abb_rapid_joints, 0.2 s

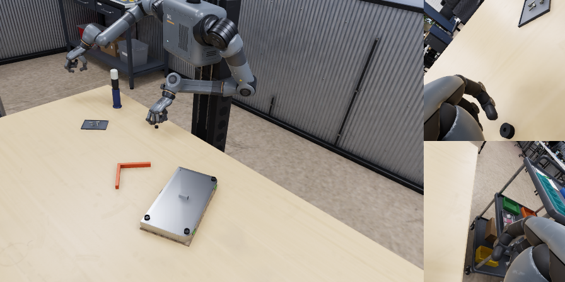R joints -32 78 1 120 36 -42 53, 449 -470 134, 0 0 -100, 97 -24 0, 15, tips 17 25 107, 26 68 109, 6 43 75, -13 41 67. L joints -34 15 -61 115 -61 -73 66, 262 50 23, 3 17 -99, -99 -15 -5, 15, tips 17 -25 107, 26 -68 109, 6 -44 74, -13 -40 67. Torso joints 697. Base. Camera 923 1168 848, -55 -60 -57, -77 63 9
T_ROB_R: MoveAbsJ [-31.7,77.7,1.2,119.9,36.2,-42.3,53.2], vmax, fine, tool0;
T_ROB_R: g_MoveTo 14.7;
T_ROB_R: Set_thumb [17.3,24.5,107.4];
T_ROB_R: Set_index [25.9,68.1,109.2];
T_ROB_R: Set_middle [5.6,43.5,74.9];
T_ROB_R: Set_ring [-13.1,40.6,66.8];
T_ROB_L: MoveAbsJ [-34.4,15.0,-60.5,115.0,-60.8,-72.5,65.6], vmax, fine, tool0;
T_ROB_L: g_MoveTo 14.8;
T_ROB_L: Set_thumb [17.3,-24.7,107.4];
T_ROB_L: Set_index [25.9,-67.9,108.8];
T_ROB_L: Set_middle [5.6,-44.1,74.4];
T_ROB_L: Set_ring [-13.1,-40.4,66.6];
Set_torso [697.4];
Set_base [0.0,0.0,0.0];

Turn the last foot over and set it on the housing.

T_ROB_R: g_MoveTo 14.8;
T_ROB_R: Set_thumb [17.2,24.3,107.5];
T_ROB_R: Set_index [25.6,68.1,109.1];
T_ROB_R: Set_middle [5.6,43.5,75.0];
T_ROB_R: Set_ring [-13.2,40.6,66.7];
T_ROB_L: MoveAbsJ [-32.1,11.1,-62.0,108.3,-67.8,-78.8,63.9], vmax, fine, tool0;
T_ROB_L: g_MoveTo 14.9;
T_ROB_L: Set_thumb [17.4,-24.9,107.4];
T_ROB_L: Set_index [25.6,-67.9,108.8];
T_ROB_L: Set_middle [5.6,-44.1,74.5];
T_ROB_L: Set_ring [-13.2,-40.6,66.2];
